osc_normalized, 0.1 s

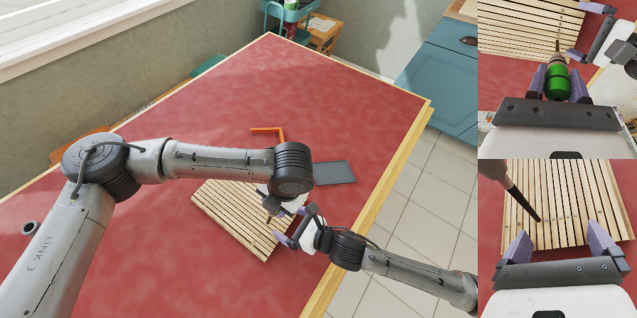R 404 -150 48, 54 66 -53, 78 -63 0, 94. L 407 -92 195, -1 0 -100, -63 -77 0, 37. Base. Head 0 58. Camera 229 0 683, 54 0 -84, 0 -100 0

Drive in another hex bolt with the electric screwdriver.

[0.000, 0.000, 0.000, 0.000, 0.000, 0.000, -1.00, 0.000, 0.000, 0.000, 0.000, 0.000, 0.000, 0.41, 0.000, 0.000, 0.000, 0.000, 0.000]
